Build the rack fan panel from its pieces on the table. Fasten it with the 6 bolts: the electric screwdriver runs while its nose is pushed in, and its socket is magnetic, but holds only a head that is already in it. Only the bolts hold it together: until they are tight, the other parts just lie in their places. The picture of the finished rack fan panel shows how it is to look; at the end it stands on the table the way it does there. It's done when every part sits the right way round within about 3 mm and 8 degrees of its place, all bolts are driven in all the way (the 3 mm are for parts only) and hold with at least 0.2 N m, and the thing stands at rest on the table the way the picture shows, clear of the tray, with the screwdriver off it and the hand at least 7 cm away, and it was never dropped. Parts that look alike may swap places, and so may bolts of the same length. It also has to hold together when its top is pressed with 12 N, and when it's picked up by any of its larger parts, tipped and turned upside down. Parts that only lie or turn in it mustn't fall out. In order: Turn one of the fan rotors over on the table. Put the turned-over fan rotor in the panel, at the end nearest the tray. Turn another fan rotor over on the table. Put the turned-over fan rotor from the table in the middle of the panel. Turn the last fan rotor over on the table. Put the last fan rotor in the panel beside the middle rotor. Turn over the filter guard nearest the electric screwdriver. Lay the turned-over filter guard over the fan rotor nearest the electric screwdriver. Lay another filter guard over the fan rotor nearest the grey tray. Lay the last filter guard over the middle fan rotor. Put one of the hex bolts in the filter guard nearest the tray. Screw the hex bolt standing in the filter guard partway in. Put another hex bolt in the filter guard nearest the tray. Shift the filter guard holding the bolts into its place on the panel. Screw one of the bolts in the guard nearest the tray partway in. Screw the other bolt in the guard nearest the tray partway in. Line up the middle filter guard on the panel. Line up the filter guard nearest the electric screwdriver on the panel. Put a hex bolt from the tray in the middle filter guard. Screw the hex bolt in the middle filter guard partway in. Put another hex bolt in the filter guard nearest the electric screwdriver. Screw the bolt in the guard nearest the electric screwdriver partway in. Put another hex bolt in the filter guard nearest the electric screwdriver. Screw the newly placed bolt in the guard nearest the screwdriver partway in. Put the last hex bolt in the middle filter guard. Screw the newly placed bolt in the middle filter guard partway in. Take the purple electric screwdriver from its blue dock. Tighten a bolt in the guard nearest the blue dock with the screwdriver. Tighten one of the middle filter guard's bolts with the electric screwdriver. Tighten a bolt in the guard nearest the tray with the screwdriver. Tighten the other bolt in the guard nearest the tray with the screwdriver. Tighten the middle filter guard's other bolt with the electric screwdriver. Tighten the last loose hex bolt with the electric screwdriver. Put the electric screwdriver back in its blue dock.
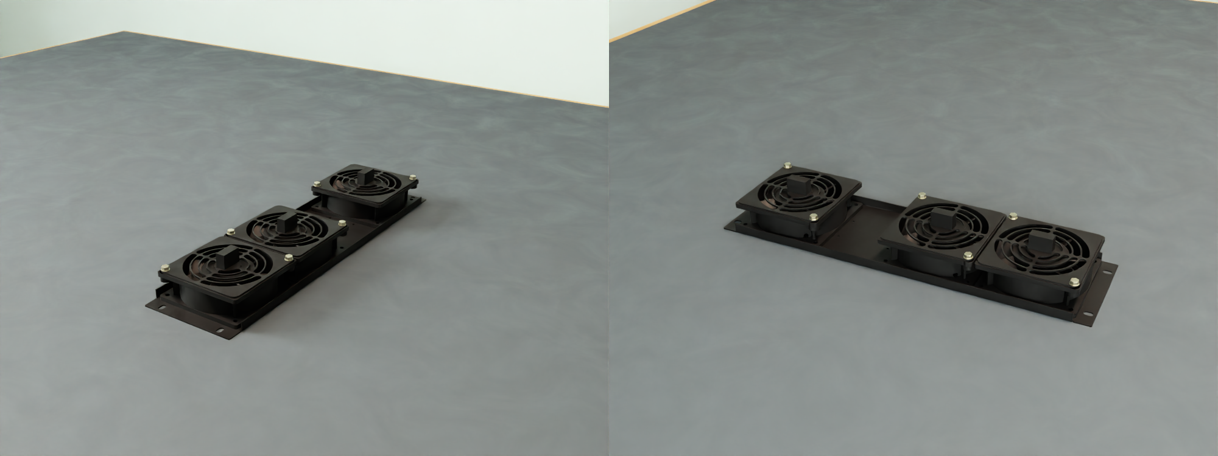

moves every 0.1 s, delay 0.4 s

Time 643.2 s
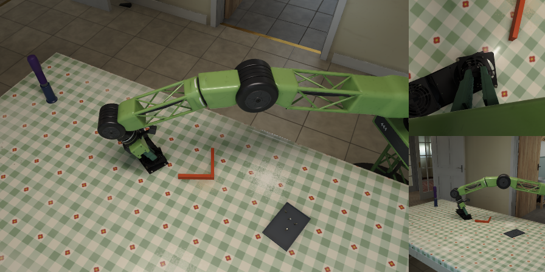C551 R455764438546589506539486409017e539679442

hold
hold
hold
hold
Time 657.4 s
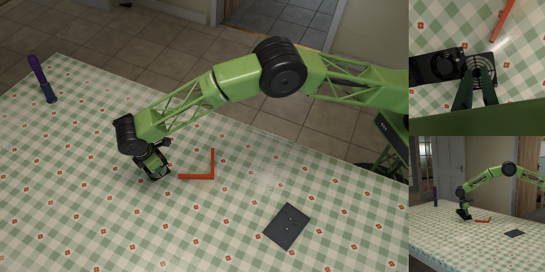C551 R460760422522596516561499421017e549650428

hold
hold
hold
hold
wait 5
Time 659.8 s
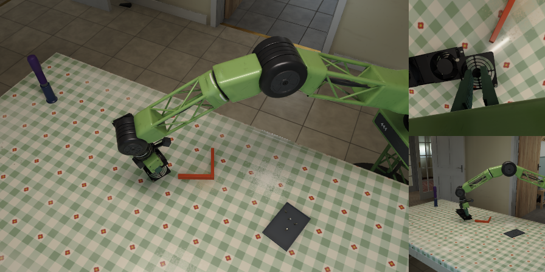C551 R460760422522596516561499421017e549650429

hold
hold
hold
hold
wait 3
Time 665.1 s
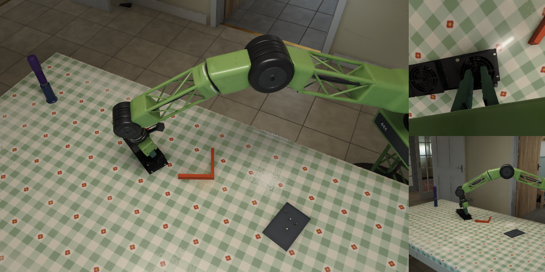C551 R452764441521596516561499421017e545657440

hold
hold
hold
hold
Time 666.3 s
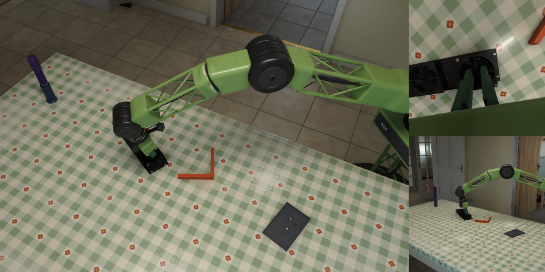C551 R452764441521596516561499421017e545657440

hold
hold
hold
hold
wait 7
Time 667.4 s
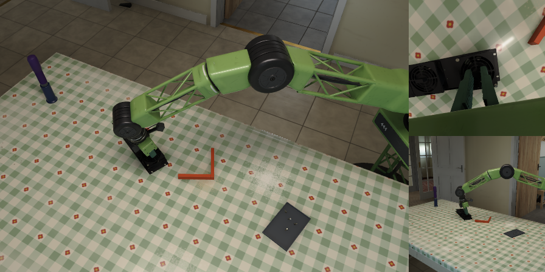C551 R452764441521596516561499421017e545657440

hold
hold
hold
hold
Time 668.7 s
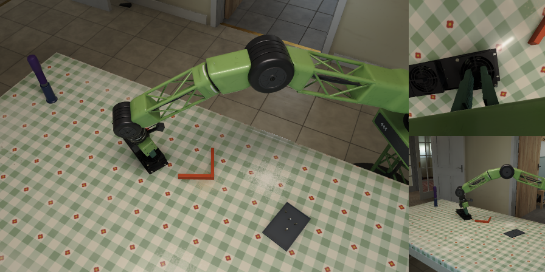C551 R452764441521596516561499421017e545657440

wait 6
R500501500
R500502500
R500503500
hold
hold
R499500500
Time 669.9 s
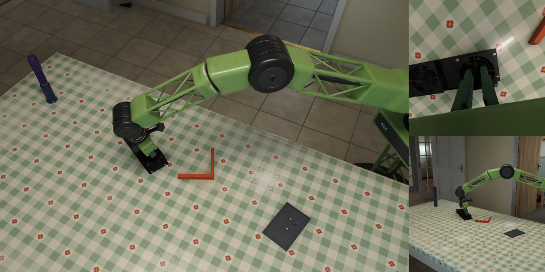C551 R452764441521596516561499421017e545657440

R499501500
R500501500
R501500500
hold
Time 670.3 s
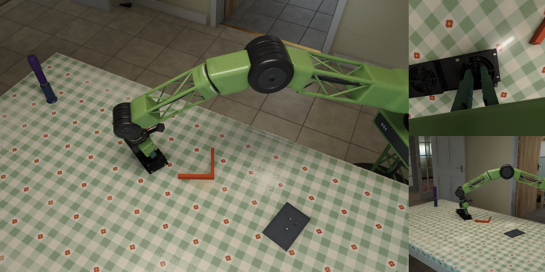C551 R452765441521596516561499421017e545658440

R501500499
hold
hold
hold
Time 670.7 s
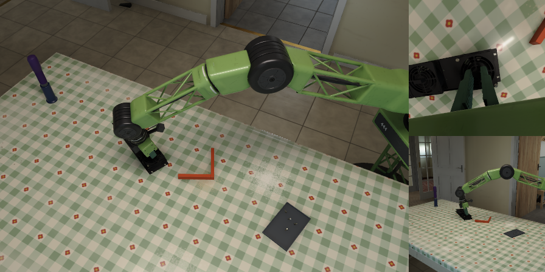C551 R452765441521596516561499421017e545658440

hold
hold
hold
hold
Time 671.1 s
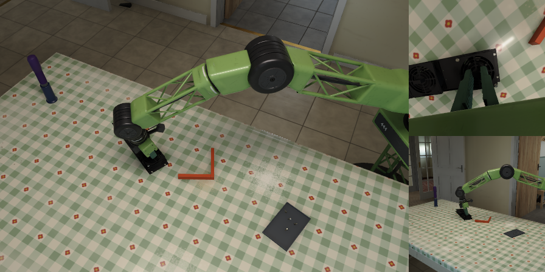C551 R453765441521596516561499421017e545657440

hold
hold
hold
hold
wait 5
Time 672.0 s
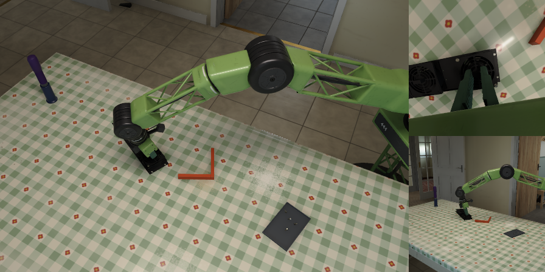C551 R453765441521596516561499421017e545657440

hold
hold
hold
hold
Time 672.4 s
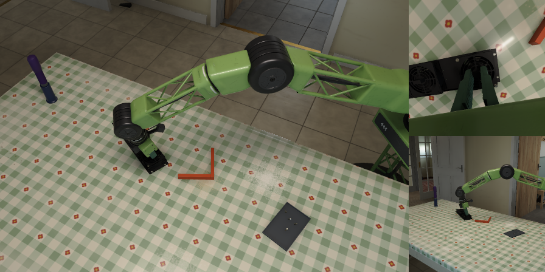C551 R453765441521596516561499421017e545657440

hold
hold
hold
hold
hold
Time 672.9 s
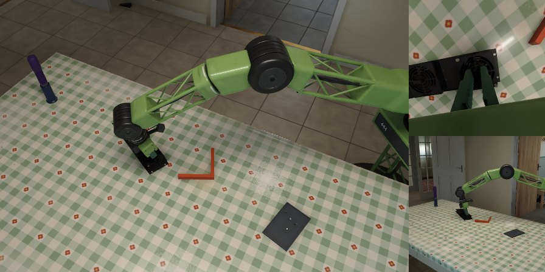C551 R453765441521596516561499421017e545657440

hold
hold
hold
hold
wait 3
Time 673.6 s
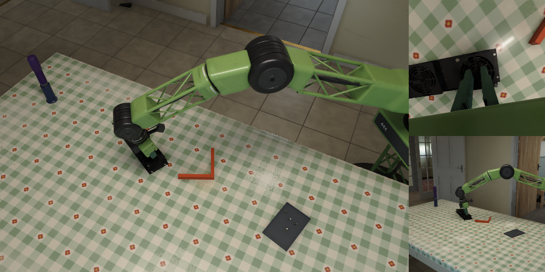C551 R453765441521596516561499421017e545657440

hold
hold
hold
hold
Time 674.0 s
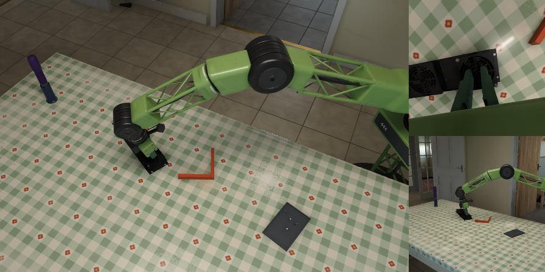C551 R453765441521596516561499421017e545657440

hold
hold
hold
hold
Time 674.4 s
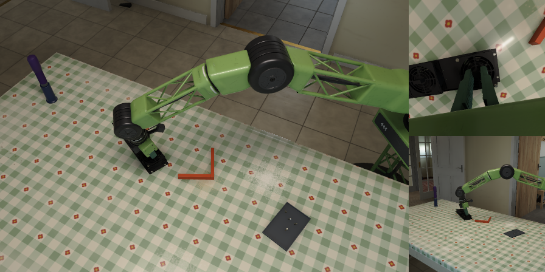C551 R453765441521596516561499421017e545657440

hold
hold
hold
hold
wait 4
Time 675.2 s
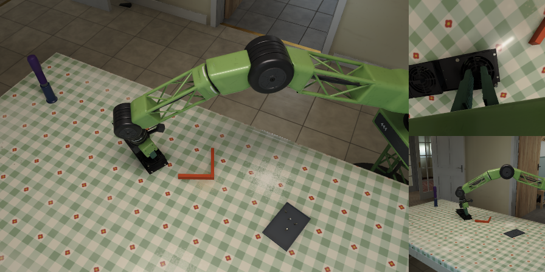C551 R453765441521596516561499421017e545657440

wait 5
R499500501
hold
hold
hold
hold
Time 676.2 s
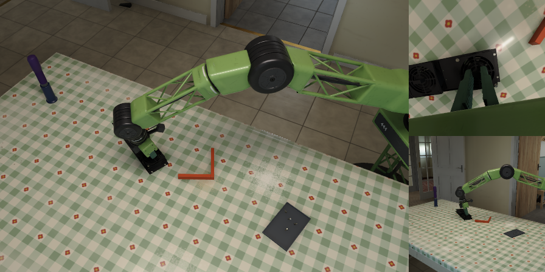C551 R453765441521596516561499421017e545657440

hold
hold
hold
hold
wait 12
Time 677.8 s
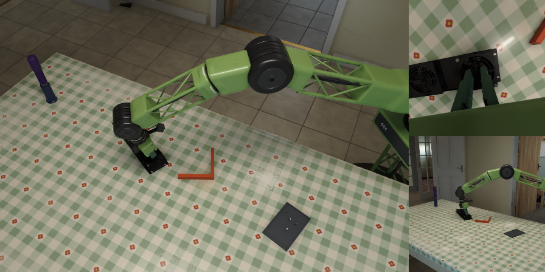C551 R452765441521596516561499421017e545658440

hold
hold
hold
hold
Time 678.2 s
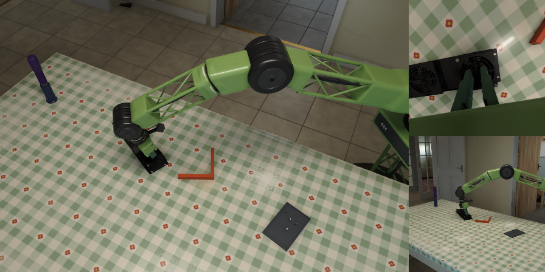C551 R452765441521596516561499421017e545658440

hold
hold
hold
hold
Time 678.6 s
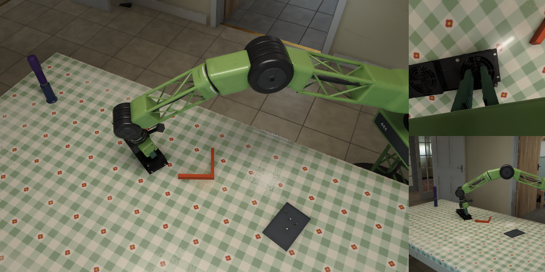C551 R452765441521596516561499421017e545658440

hold
hold
hold
hold
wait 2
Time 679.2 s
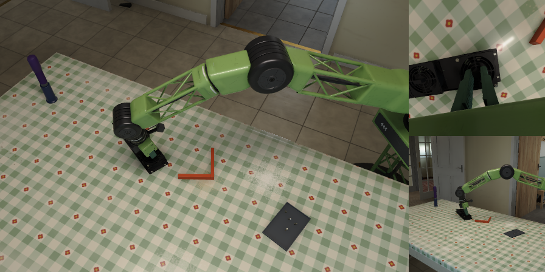C551 R452765441521596516561499421017e545658440

hold
hold
hold
hold
hold
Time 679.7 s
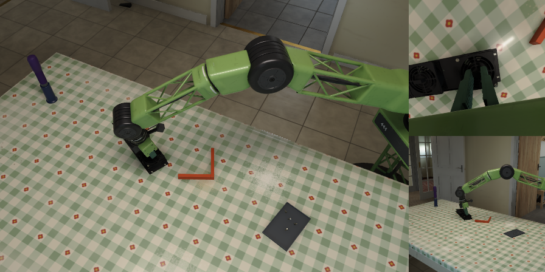C551 R452765441521596516561499421017e545658440

hold
hold
hold
hold
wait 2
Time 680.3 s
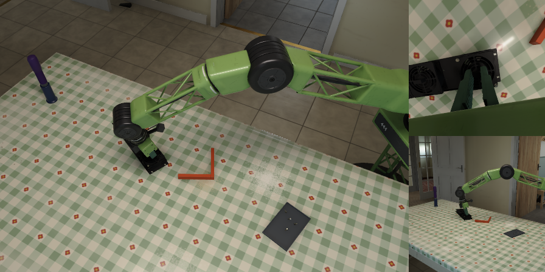C551 R452765441521596516561499421017e545658440

hold
hold
hold
hold
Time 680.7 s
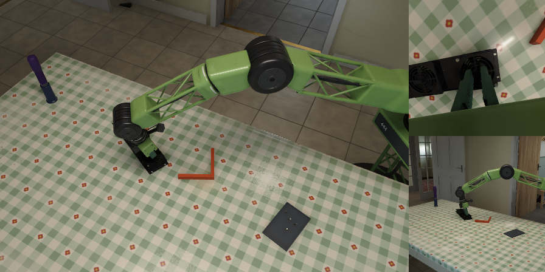C551 R452765441521596516561499421017e545658440

hold
hold
hold
hold
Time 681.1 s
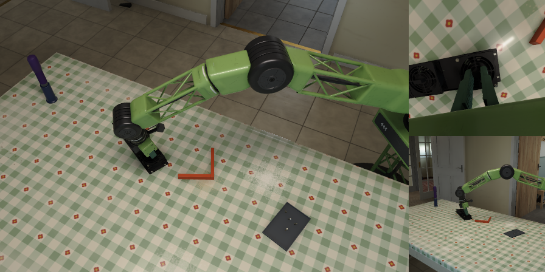C551 R452765441521596516561499421017e545658440

hold
hold
hold
hold
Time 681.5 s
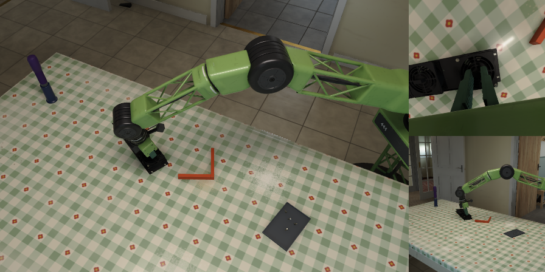C551 R452765441521596516561499421017e545658440

hold
hold
R500501500
hold
R500501500
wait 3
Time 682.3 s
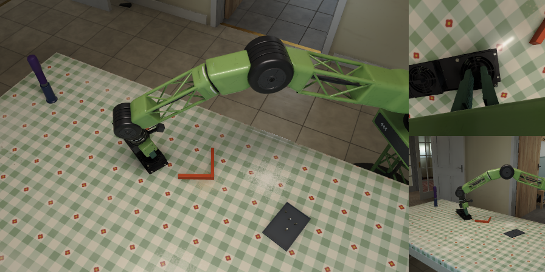C551 R452765441521596516561499421017e545658440

hold
R500501500
hold
hold
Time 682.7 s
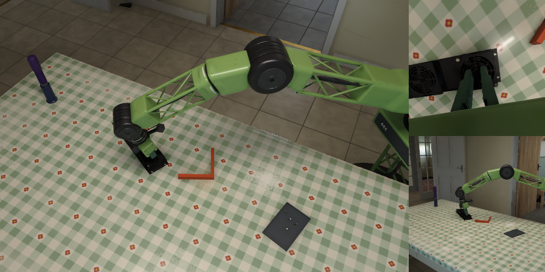C551 R452765441521596516561499421017e545658440

hold
hold
hold
hold
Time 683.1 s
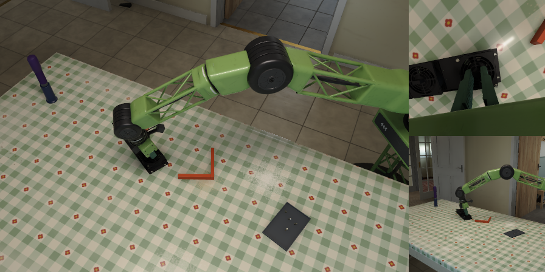C551 R452766441521596516561499421017e545658440

hold
hold
hold
hold
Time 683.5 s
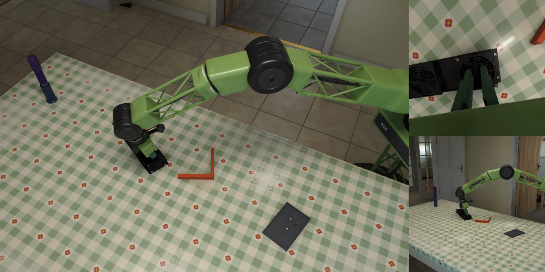C551 R452766441521596516561499421017e545658440

hold
hold
hold
hold
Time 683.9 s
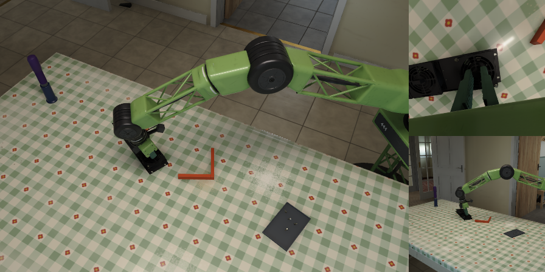C551 R452766441521596516561499421017e545658440

hold
hold
hold
hold
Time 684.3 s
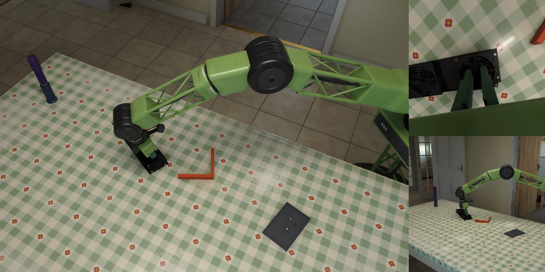C551 R452766441521596516561499421017e545658440

hold
hold
hold
hold
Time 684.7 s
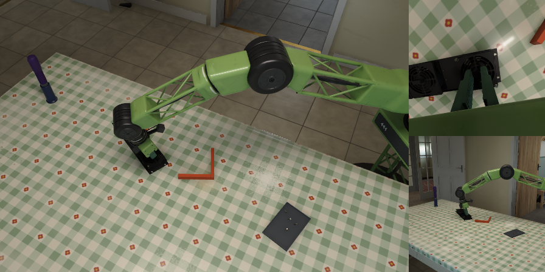C551 R452766441521596516561499421017e545658440

hold
hold
hold
hold
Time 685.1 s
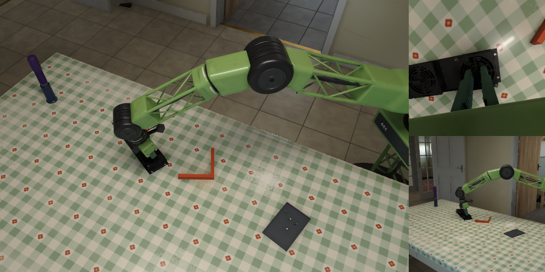C551 R452766441521596516561499421017e545658440

hold
hold
hold
hold
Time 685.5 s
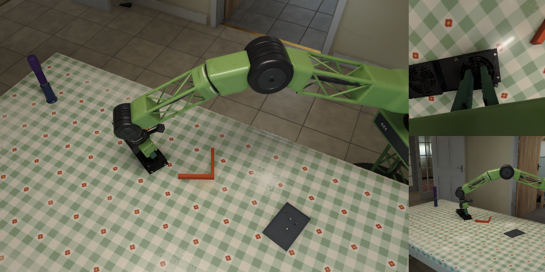C551 R452766441521596516561499421017e545658440

hold
hold
hold
hold
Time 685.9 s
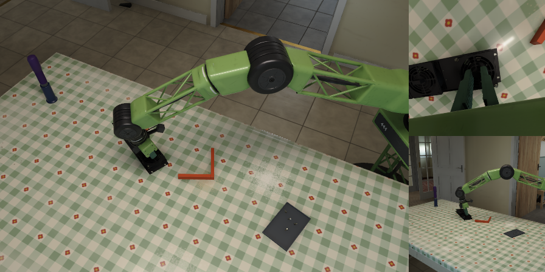C551 R452766441521596516561499421017e545658440

hold
hold
hold
hold
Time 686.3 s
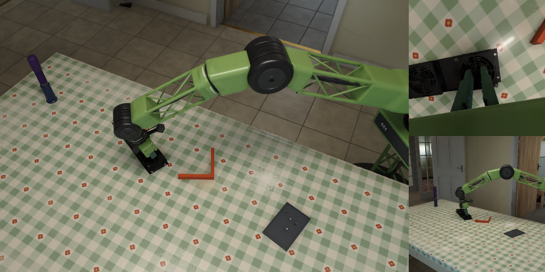C551 R452766441521596516561499421017e545658440

hold
hold
hold
hold
